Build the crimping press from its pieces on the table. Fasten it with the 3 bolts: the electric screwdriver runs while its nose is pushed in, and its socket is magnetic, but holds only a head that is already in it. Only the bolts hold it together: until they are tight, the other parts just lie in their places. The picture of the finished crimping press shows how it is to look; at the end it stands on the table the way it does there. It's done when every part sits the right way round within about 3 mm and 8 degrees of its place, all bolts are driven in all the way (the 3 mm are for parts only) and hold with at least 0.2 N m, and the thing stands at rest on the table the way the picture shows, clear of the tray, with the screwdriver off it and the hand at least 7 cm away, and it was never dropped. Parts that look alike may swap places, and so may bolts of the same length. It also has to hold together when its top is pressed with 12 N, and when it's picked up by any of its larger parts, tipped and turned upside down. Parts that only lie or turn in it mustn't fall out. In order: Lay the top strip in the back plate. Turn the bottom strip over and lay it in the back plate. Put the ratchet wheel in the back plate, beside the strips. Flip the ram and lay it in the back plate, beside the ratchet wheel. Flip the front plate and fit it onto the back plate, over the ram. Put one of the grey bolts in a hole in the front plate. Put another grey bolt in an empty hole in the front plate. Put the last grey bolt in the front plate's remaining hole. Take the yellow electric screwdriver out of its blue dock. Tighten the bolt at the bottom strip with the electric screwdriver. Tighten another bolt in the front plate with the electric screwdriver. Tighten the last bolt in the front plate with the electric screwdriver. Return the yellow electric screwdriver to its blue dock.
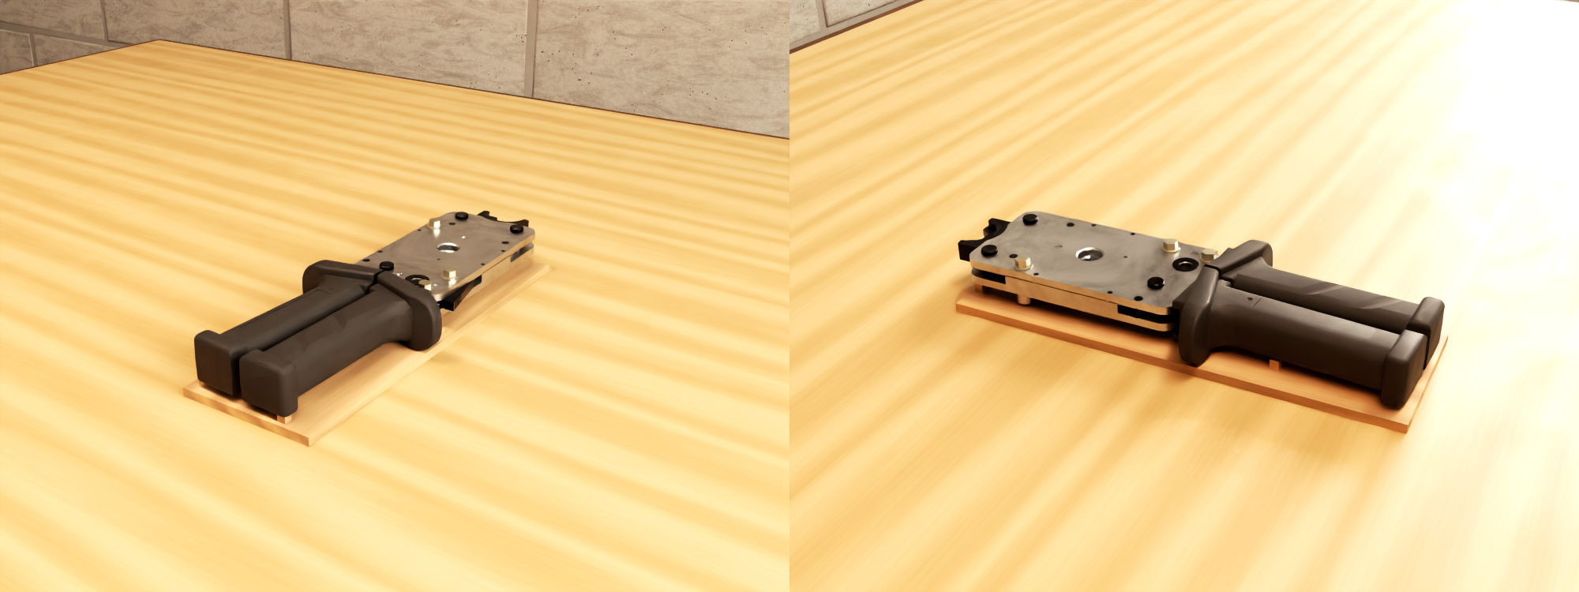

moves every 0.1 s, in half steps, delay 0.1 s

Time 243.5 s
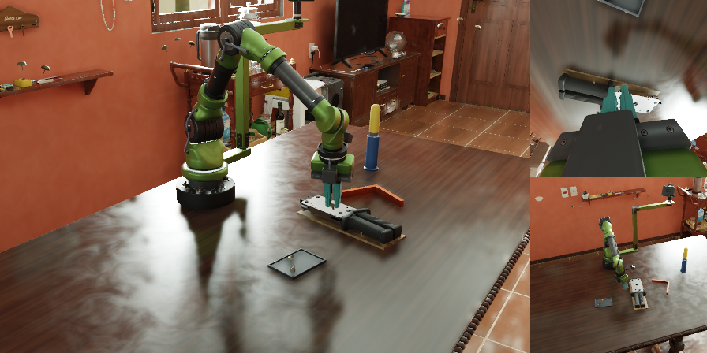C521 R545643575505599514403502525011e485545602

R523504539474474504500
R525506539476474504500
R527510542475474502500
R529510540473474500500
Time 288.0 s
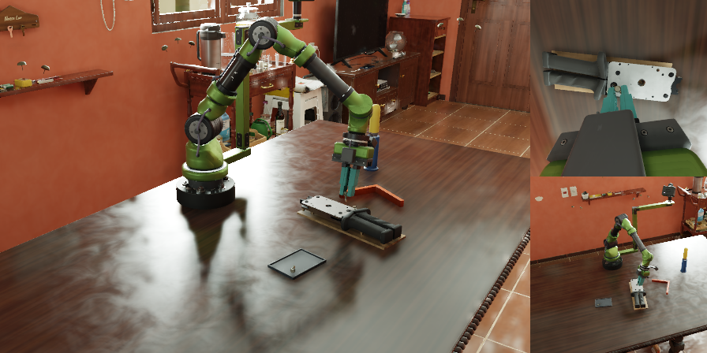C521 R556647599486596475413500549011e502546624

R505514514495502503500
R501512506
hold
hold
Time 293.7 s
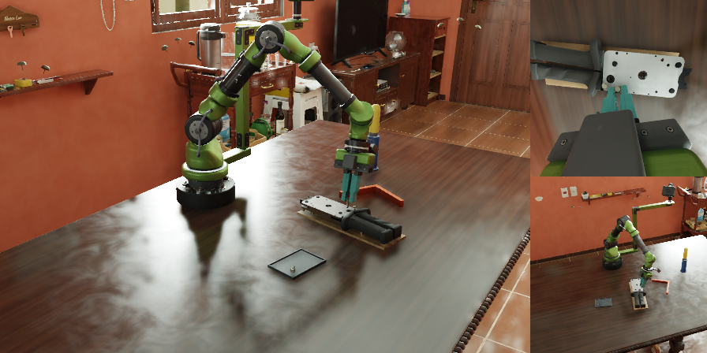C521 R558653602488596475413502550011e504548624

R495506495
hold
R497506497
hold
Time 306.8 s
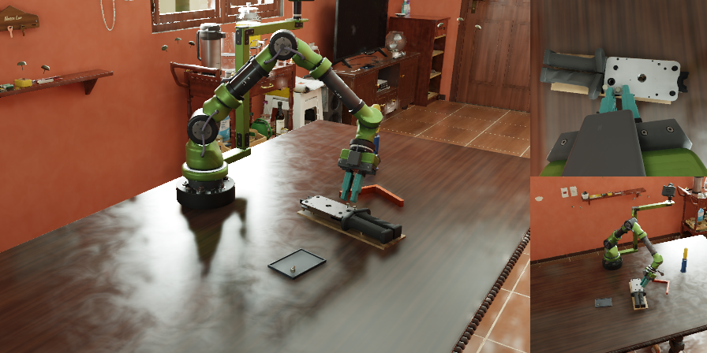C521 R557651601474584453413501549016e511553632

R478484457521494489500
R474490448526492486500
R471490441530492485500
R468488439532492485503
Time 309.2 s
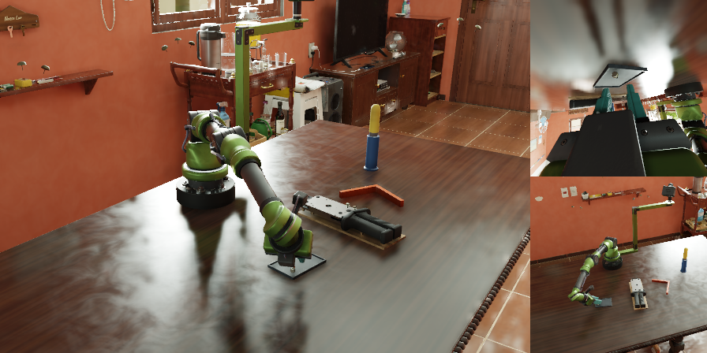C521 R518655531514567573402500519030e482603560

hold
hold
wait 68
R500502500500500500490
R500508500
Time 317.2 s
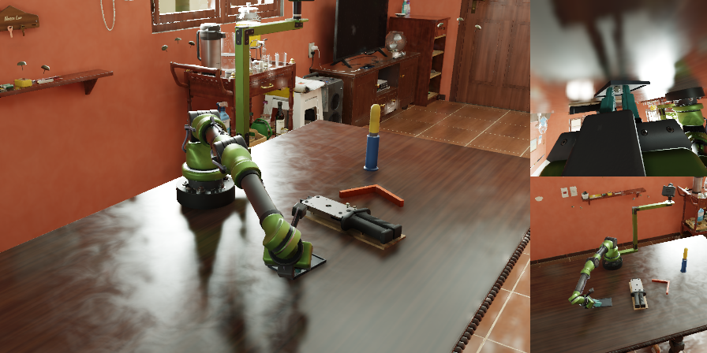C521 R518661531514567573402500519016e482606560

hold
hold
hold
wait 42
R500494500
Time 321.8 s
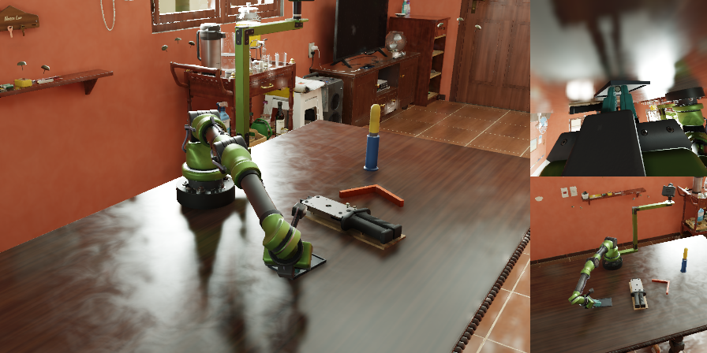C521 R518661531515567573402500519011e482606560

R500482500500498500500
R501476506496494499500
R501480515492486498500
R501486523490480500500
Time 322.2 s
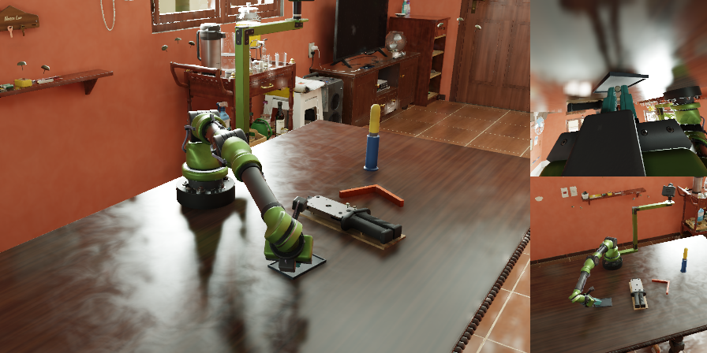C521 R518658532512568572401501516011e482602560

R503492530486474499500
R503494532484470496500
R502496533484468496500
R502498535482468498500
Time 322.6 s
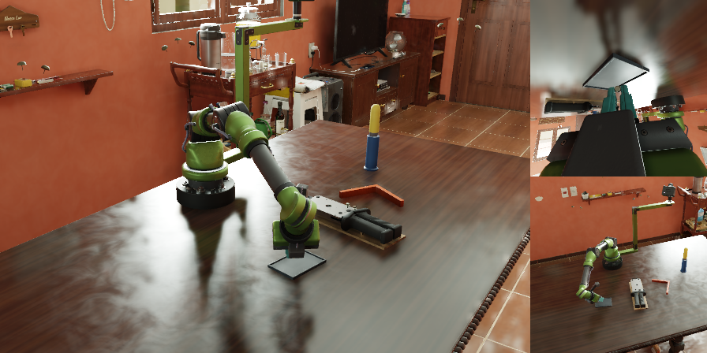C521 R518656538499576565400504495011e483587564

R504498536482466498500e500442527
R504496534484466496500
R503496532484468496500
R504496534483468496500
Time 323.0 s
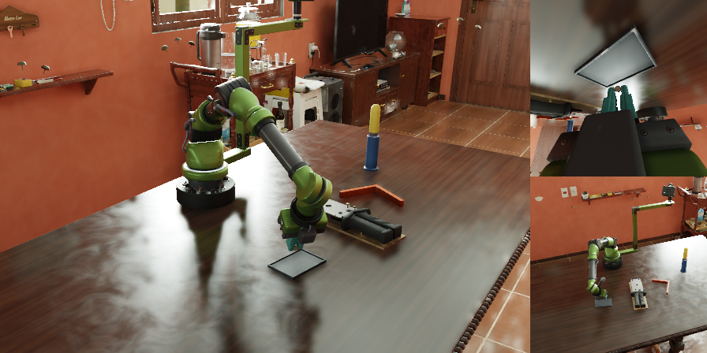C521 R519656547485585551406504466011e484572571

R504496534483468494500
R504496534485468492500
R506494532488466491500
R506494532486466490500
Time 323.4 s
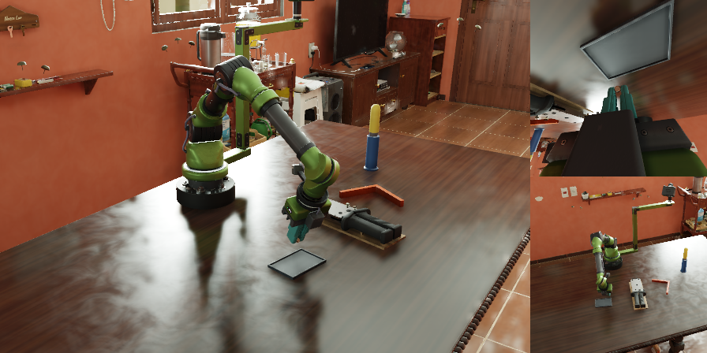C521 R520655554479591536418503443011e483562579

R506496532486468490500
R506498532488468489500
R508496535489468487500
R508494535489468487500
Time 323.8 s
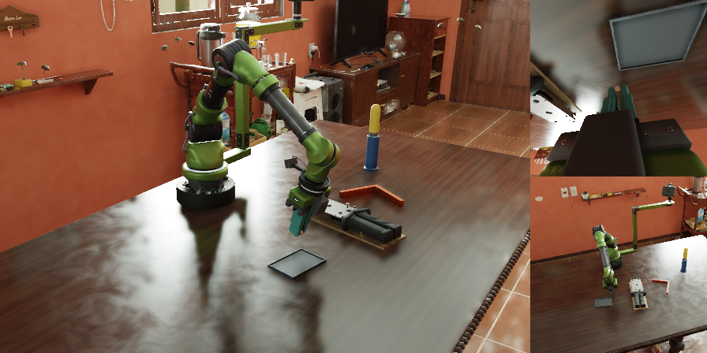C521 R521654561479595523432503426011e482556584

R508494533491468485500
R510494535491468485500
R510496535491468485500
R510496535493468486500
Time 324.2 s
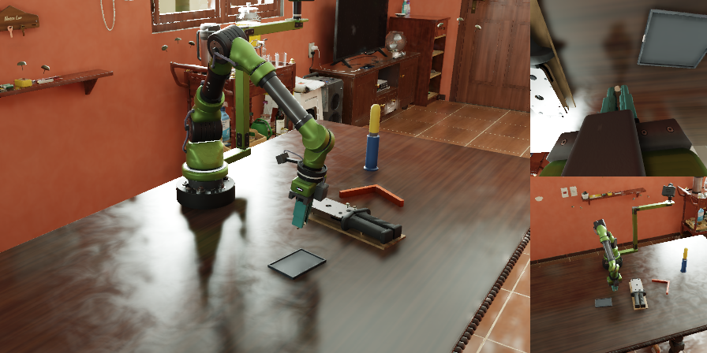C521 R523653569486598511453503412011e479549592

R510494535494466484500
R511494538494466484500
R511494538496468484500
R511494538498468483500
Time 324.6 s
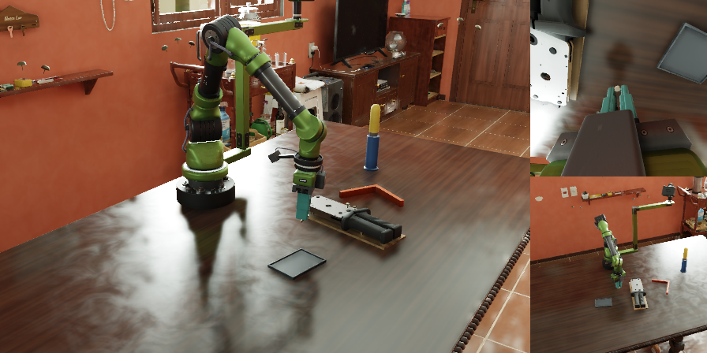C521 R526652577496600504478503403011e475544598

R511494538500468482500
R511494540500468482500
R511492540500468484500e474490512
R511492540502468484500
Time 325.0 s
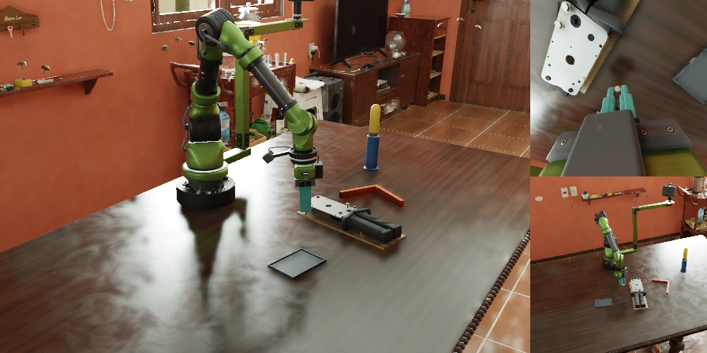C521 R528651585508600503503503400011e471540603

R513492538504468483500
R513492540502468482500
R511492540502468482500e485494513
R509494537504470484500e490494514
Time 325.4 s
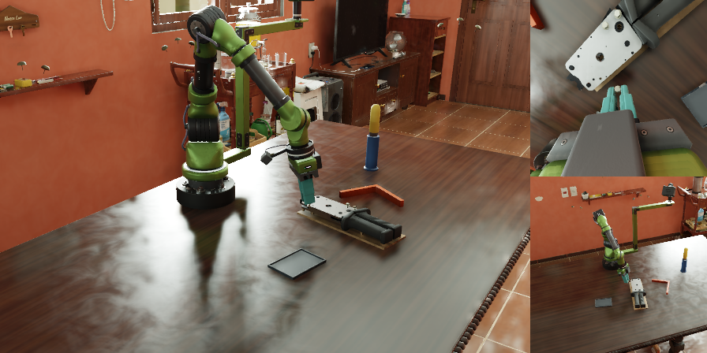C521 R531649595521597509531503405011e465538606

R508496535503472486500
R507496531501476488500e492498506
R507498522500482490500
R502504515501488494500e500500498
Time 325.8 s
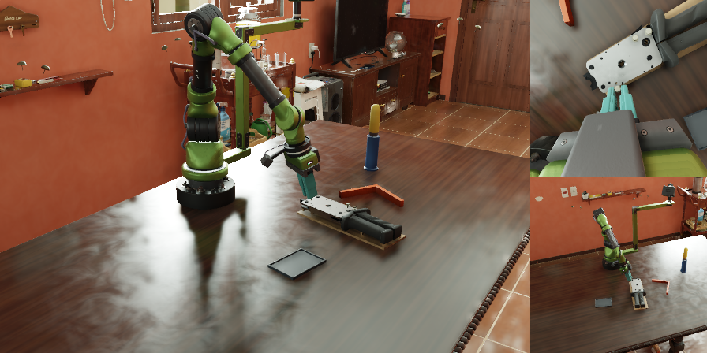C521 R532648602528595515547500412011e464538607

R502510509503494497500
R501510502500498498500
R500506500
R500502500500500500500
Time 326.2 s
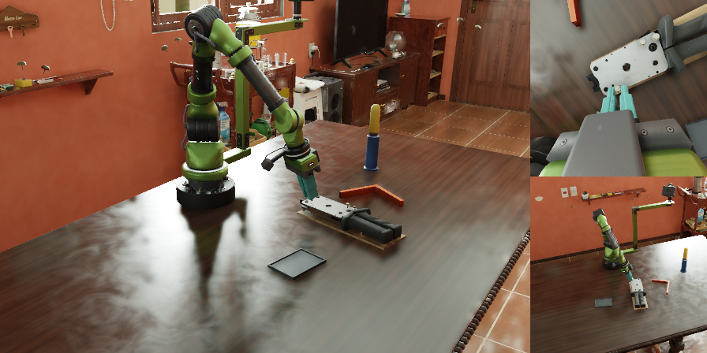C521 R533650603529594516550500413011e464539606

hold
hold
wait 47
R500506500499500504500
R500514498499500506500
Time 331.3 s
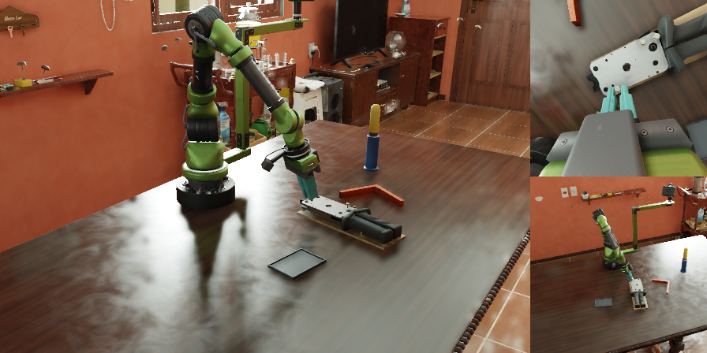C521 R533650603529594517550500413011e464539605

R500516500498500508500
R502514500498500508500
R502508500
R504504501
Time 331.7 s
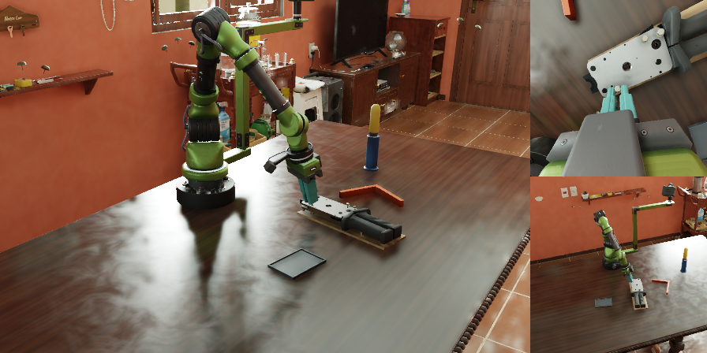C521 R533653603523596515550502413011e469540604

hold
R503506503
hold
R501504502
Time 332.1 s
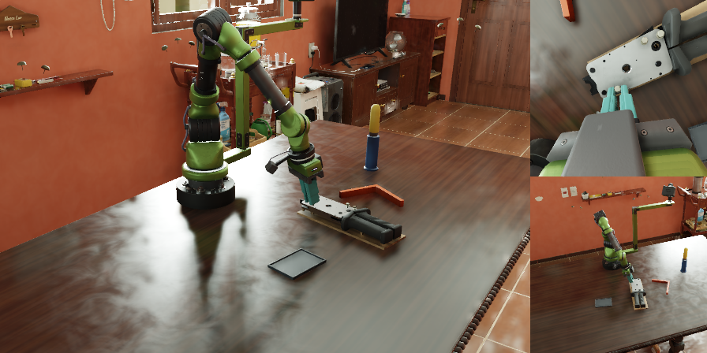C521 R534654603523596515550502413011e469540604

hold
hold
R501502502502500500500
hold
hold
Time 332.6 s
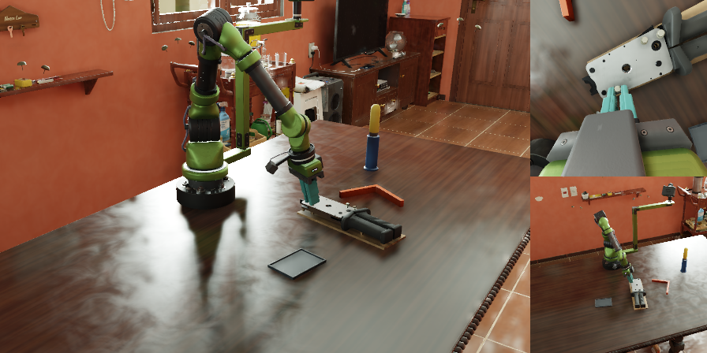C521 R534654603523596515550502413011e470540603

hold
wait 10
R500502502506498493500
R498502501510498484500
R498504501513500479500e461516459
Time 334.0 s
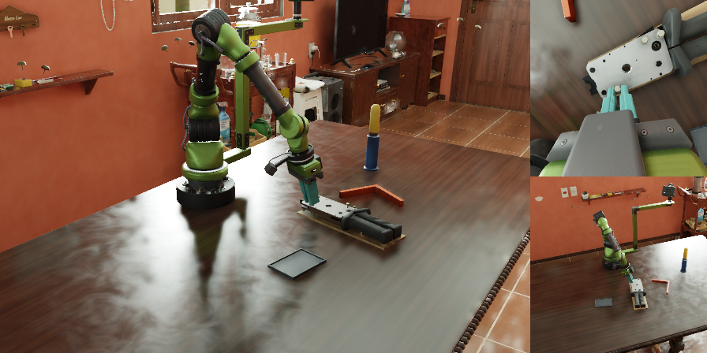C521 R534654603526595518550503414011e469540602

R498506501514500477500e460522455
R498506501514498477500e461524456
R498504501514498477500e473520469
R498504501511500482500e487510485
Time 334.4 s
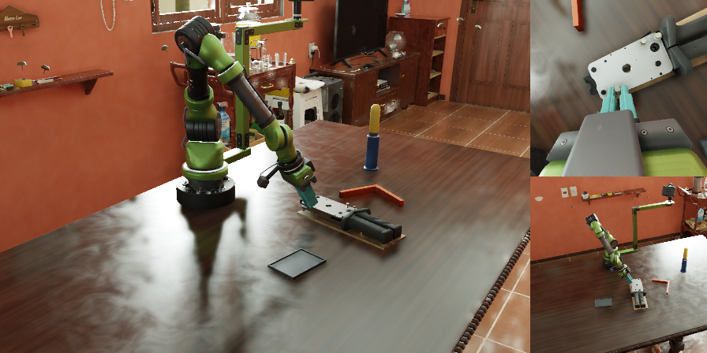C521 R533655603544585529551503414011e459546592

hold
hold
hold
hold
R500500502500500500514
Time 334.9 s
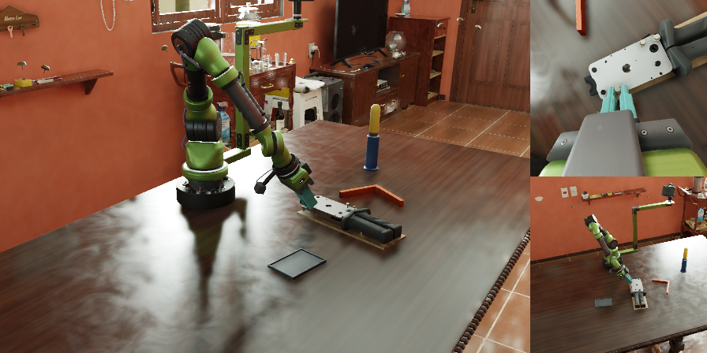C521 R533655603547583530551502414011e458546591

R500500502500500500505
hold
R500500502502498500500
hold
hold
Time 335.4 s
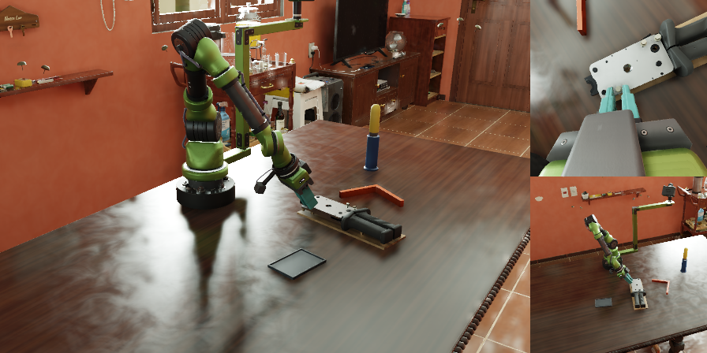C521 R533655603547583530551503414016e458546591

hold
hold
hold
hold
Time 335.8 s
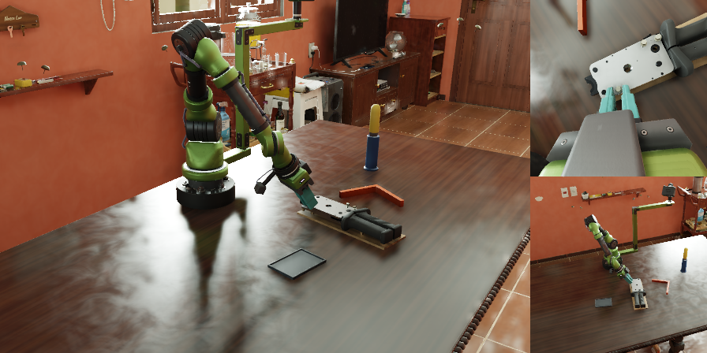C521 R533655603547583531551503414016e458546591

hold
hold
hold
hold
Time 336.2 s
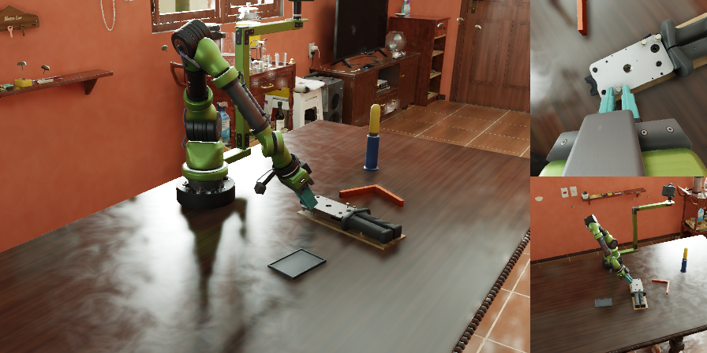C521 R533655603547583531551503414016e458546591

hold
hold
hold
hold
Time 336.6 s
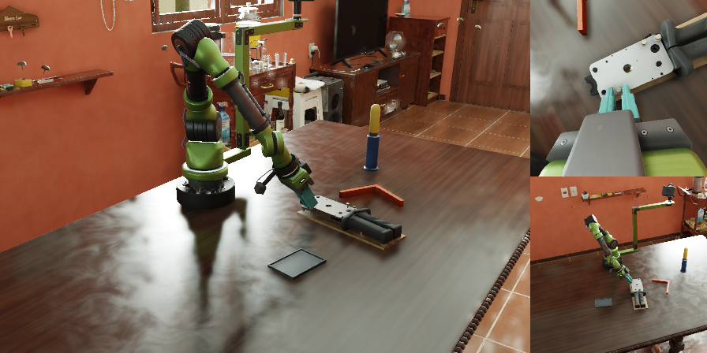C521 R533655603547583531551503414016e458546591

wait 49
R500496500
R500484500e504484526
R502470500500500500505e510470550
R509456504500502502500e517462572
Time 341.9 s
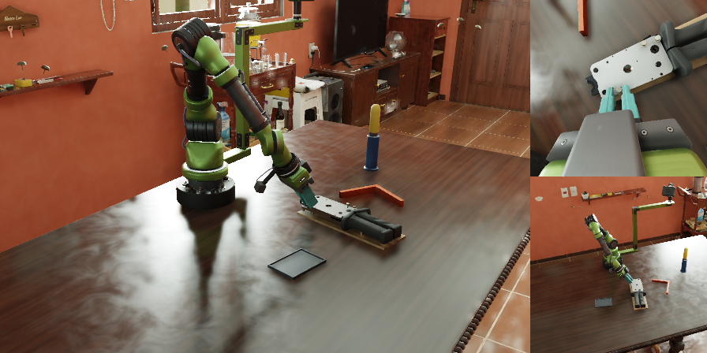C521 R533654603547583531551503414016e459544593

R517442508499504504500e522458596
R523428514499504504500e527460618
R530418520499506504506
R536410519499506504500
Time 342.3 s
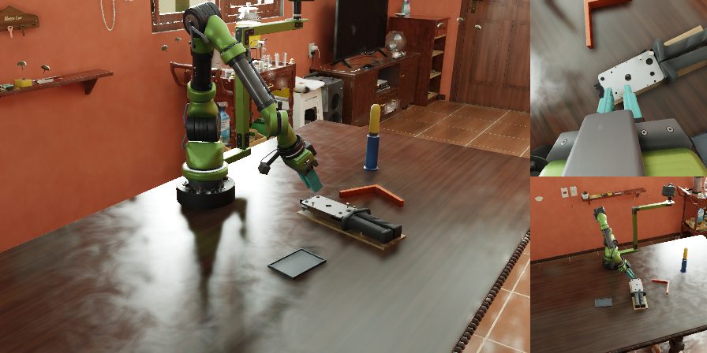C521 R537639605545584528549503413023e464534621

R536408519499506504503
R538406520499506504500
R538404520499506506503e495500554
R536402521499508506500
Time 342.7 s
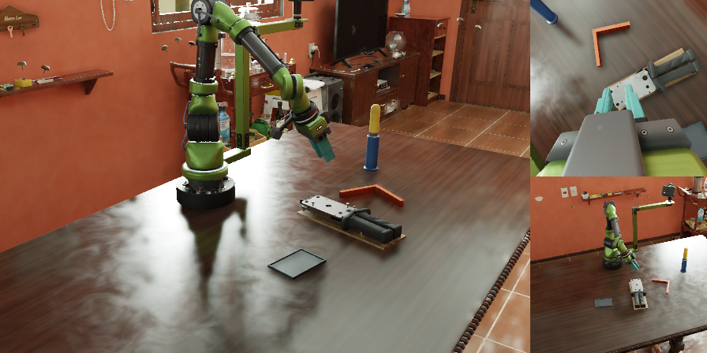C521 R544621609544586525544503410026e465533636

R537404524499508506503
R542408529499508506500
R548416539499508506507
R552430548500510508500
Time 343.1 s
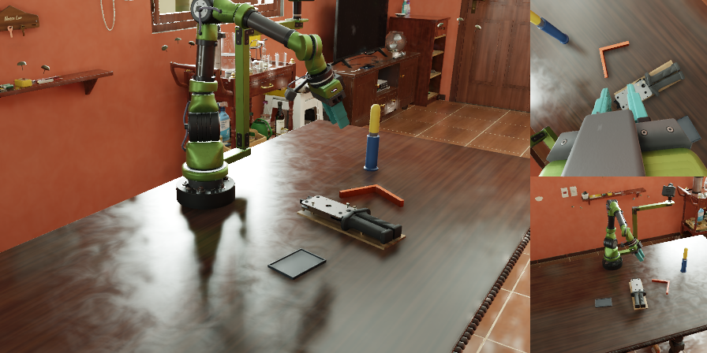C521 R554597616541589520538504408038e464533642

R558446557500512510506
R560458564497514512500
R561466569498516510506e545514383
R557476572500516508500
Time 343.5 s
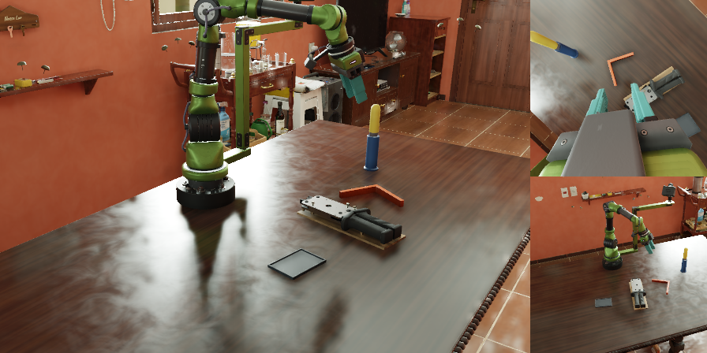C521 R566586629535592515529505404050e470535622

R552490574500514508504
R550504580498514510500
R549514586498514510504
R544520591500514510500
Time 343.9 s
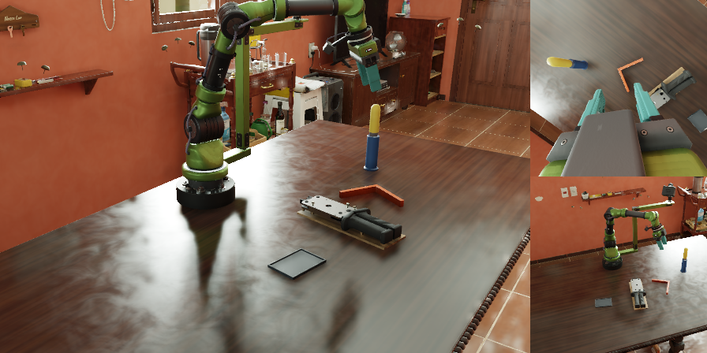C521 R576584643531594511519506402055e484539617

R537526592500514508500
R532530594500512508500
R528534597502512509500
R522538596502512509500e563542553
